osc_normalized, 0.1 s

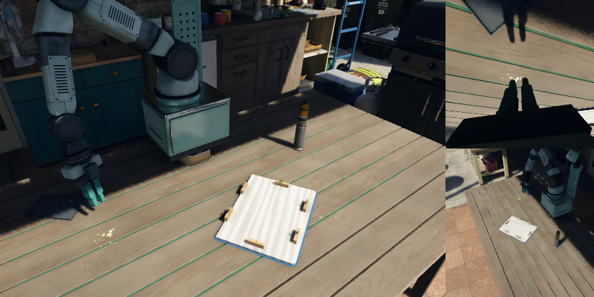R 182 -397 86, 27 7 -96, -42 90 -5, 13. Camera 930 -479 697, -69 47 -55, 56 83 1

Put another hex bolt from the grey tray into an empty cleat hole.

[-0.108, -0.088, -0.009, 0.032, -0.071, 0.003, 0.72]
